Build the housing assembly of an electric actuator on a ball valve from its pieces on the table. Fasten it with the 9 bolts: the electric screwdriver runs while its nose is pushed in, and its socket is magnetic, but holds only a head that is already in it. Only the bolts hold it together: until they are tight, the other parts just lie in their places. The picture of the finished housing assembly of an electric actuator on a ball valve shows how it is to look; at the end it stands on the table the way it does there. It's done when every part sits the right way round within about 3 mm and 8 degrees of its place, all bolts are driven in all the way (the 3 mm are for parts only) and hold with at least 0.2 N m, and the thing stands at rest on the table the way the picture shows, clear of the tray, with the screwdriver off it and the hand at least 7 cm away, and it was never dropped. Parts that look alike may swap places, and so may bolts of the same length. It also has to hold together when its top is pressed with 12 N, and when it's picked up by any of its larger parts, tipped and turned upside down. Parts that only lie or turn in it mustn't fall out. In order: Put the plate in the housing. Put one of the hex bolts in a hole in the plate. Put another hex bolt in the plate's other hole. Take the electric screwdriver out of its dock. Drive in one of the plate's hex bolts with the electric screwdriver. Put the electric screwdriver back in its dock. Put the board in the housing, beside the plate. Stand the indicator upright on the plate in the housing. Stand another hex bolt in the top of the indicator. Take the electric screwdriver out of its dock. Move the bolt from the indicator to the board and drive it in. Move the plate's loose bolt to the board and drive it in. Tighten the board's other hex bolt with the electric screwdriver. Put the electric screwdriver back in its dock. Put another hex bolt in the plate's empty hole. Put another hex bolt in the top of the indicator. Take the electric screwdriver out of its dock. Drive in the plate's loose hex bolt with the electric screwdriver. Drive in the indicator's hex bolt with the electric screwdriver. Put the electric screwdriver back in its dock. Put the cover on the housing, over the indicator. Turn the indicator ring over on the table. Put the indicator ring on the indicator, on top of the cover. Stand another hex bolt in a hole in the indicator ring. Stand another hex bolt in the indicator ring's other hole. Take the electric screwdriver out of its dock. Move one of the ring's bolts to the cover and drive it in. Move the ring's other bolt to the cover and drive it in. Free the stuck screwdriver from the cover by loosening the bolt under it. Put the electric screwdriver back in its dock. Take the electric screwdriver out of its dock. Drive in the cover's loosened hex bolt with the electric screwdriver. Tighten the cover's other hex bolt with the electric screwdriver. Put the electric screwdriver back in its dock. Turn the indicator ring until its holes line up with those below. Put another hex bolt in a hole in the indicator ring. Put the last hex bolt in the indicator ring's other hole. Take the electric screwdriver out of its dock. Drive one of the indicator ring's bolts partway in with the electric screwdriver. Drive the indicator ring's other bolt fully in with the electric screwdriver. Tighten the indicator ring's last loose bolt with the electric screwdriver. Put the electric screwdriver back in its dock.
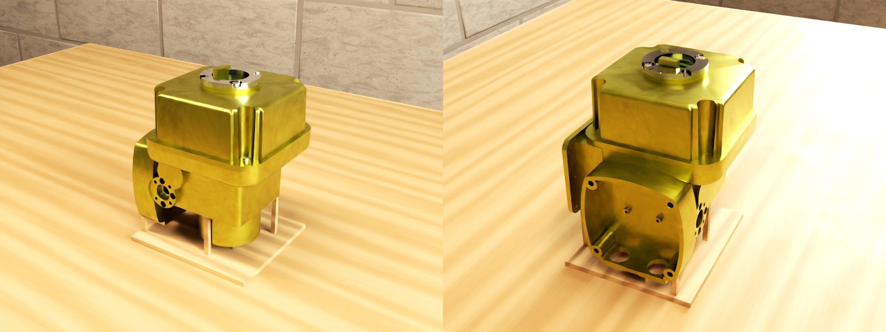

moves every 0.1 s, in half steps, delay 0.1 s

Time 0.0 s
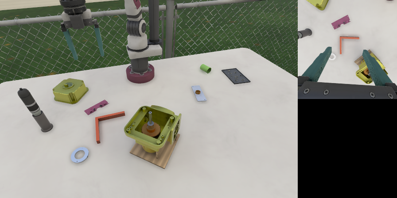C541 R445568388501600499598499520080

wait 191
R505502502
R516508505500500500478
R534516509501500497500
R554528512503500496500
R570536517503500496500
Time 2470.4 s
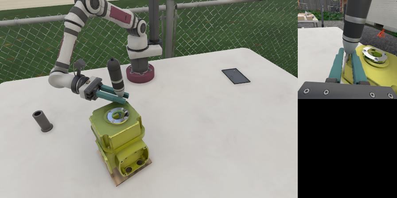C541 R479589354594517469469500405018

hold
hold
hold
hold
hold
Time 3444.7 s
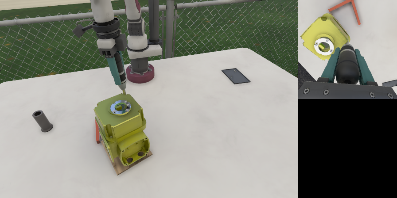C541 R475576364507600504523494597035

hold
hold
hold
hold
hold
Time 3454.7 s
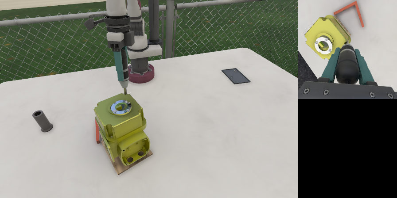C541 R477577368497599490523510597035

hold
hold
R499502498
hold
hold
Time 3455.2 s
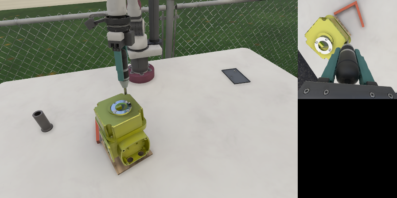C541 R477576367497600491523510597035

hold
hold
hold
R500500500
R501506502496500502500
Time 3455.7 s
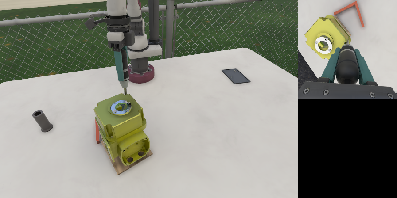C541 R477576367497600491523509597035

R502500504
hold
hold
hold
hold
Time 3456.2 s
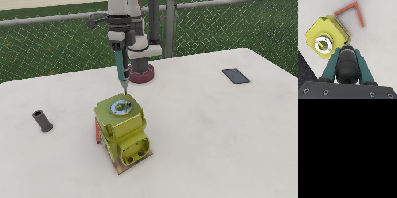C541 R477576368496599490523511597035

hold
R501502502
R500502500500500500500
hold
hold
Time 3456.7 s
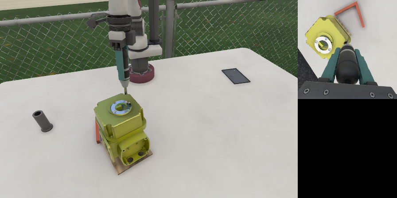C541 R477576368496599489523511597035

hold
hold
hold
hold
hold
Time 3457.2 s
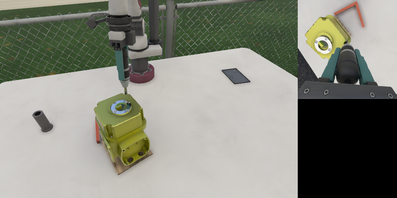C541 R477576368496599489523511597035

hold
hold
hold
hold
hold
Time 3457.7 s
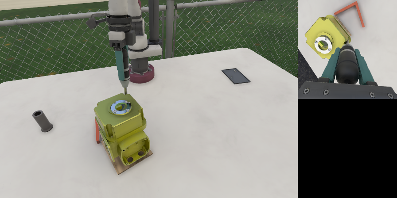C541 R477576368496599490523511597035

hold
hold
hold
hold
hold
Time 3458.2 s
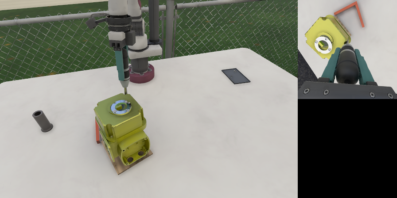C541 R477576368496599490523511597035

hold
hold
hold
hold
hold
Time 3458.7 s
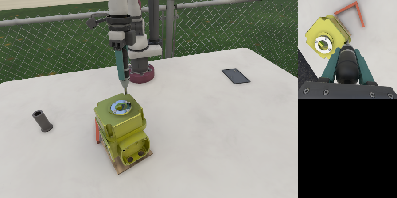C541 R477576368496599489523512597035

hold
hold
hold
hold
hold
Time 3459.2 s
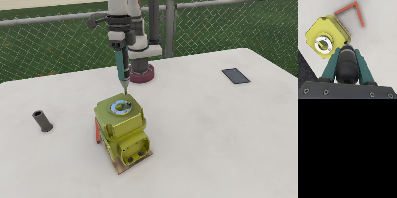C541 R477577368496599489523511597035

hold
hold
hold
R498504501
R498502501
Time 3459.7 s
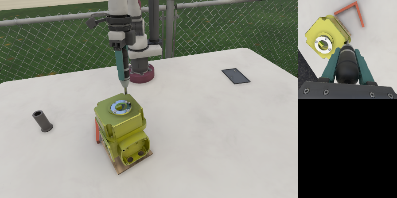C541 R477576368496599490523511597035

R500502500
R500500500
R500502500
R499500498
hold
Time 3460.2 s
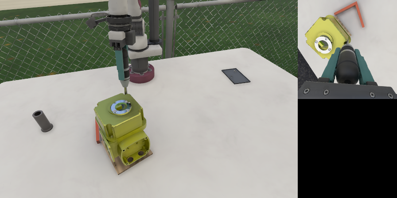C541 R477576368496599490523511597035

hold
hold
hold
hold
hold
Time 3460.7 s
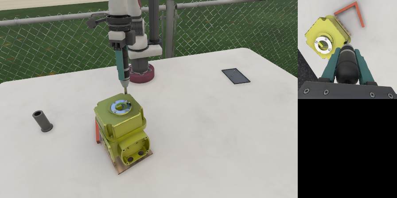C541 R477576368496599490523511597035

hold
hold
hold
R500502500498500501500
R501500502496500502500
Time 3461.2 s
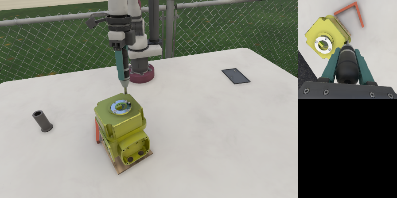C541 R477577368496599489523512597035

R501500502495500503500
hold
hold
hold
hold
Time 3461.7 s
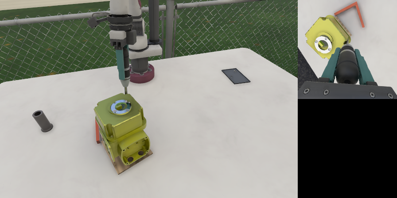C541 R477576369495599488523513597035

hold
hold
hold
R499500498496498500500
hold
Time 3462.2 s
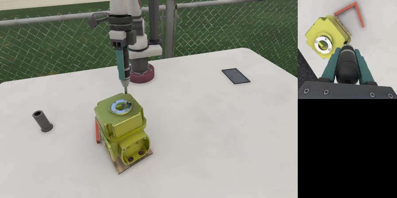C541 R477577369495599488523513596035

hold
hold
hold
hold
hold
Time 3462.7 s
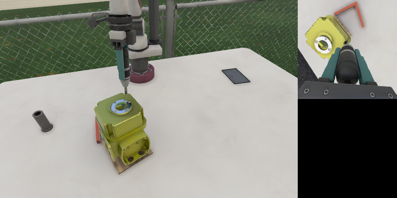C541 R477577369495599488523513597035

hold
R501498497496500502500
R501498497495500503500
R500500500492500502500
R500500500492500502500
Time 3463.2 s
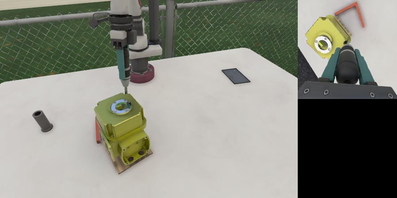C541 R478576369495599487522514597035

hold
R500498496
hold
hold
hold
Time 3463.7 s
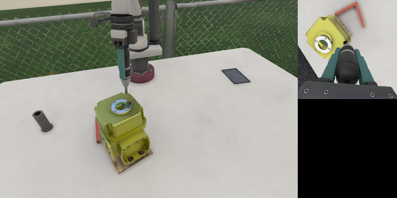C541 R478576370494599486523515596035

hold
hold
hold
hold
hold
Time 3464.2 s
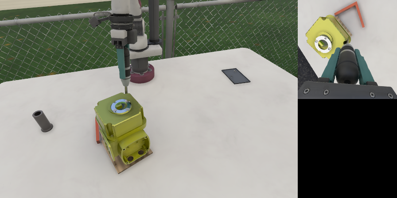C541 R478577370495599487523514596035

hold
hold
hold
R500498496490498503500
R498498496
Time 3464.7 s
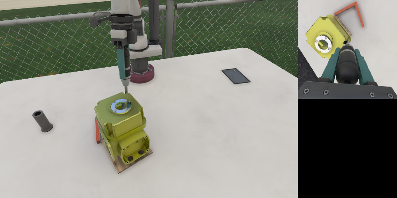C541 R478576370495599487523514596035

R498498496488500504500
hold
hold
hold
hold
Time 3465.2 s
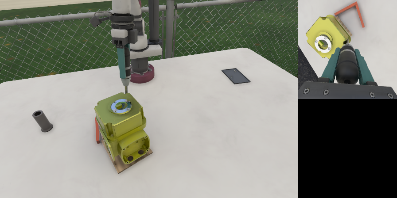C541 R478577370494599484523516596035

hold
hold
R497500495
R499498494
hold
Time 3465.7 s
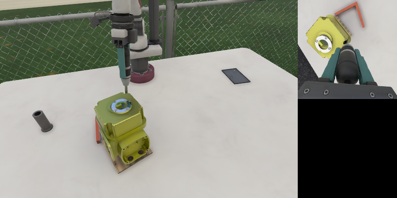C541 R478577370494599484523516596035

R499498494
hold
hold
hold
hold
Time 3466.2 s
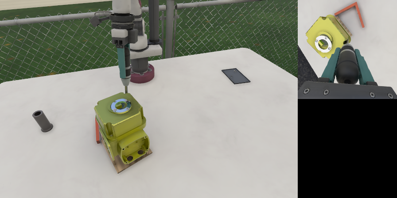C541 R478576370494599485523516596035

R498500496
R498498496487498505500
R500498496
R500498496488500504500
hold
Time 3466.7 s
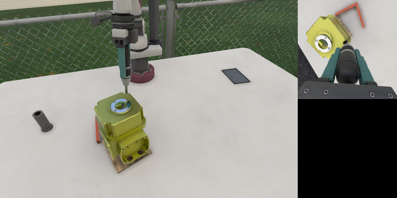C541 R478576371493599484522517596035

hold
R500498496487498505500
hold
R499498494
hold
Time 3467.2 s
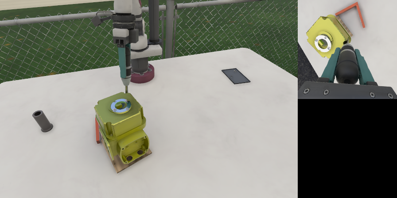C541 R478576371493599484522517596035

hold
hold
hold
hold
hold
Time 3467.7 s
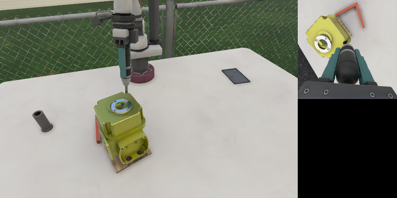C541 R478577371493598483522518596035

hold
hold
R500498496486500503500
R498498496
R499496498484500504500
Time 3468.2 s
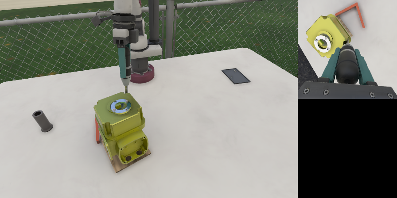C541 R478577371493598483522518596035

hold
hold
hold
hold
R497496495
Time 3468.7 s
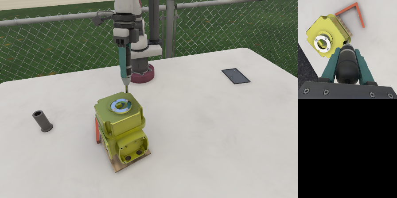C541 R478576371492598483522519596035

hold
hold
hold
hold
hold
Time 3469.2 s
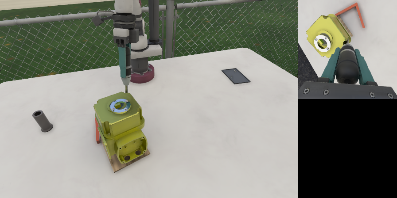C541 R478576372492598483522519596035

hold
hold
hold
hold
R499498494
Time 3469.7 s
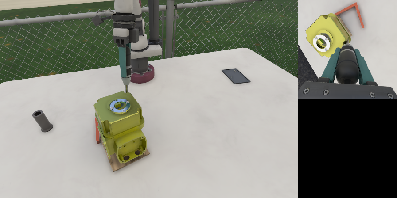C541 R478576372492598483523519596035

R498498492
R498496492487500505500
hold
hold
hold
